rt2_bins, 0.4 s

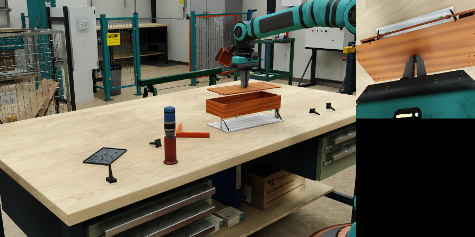R 719 -8 166, 1 0 -100, 7 100 0, 7. Camera -587 1229 505, 80 -54 -26, -57 -82 -2

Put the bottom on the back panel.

0 124 132 116 128 128 128 255
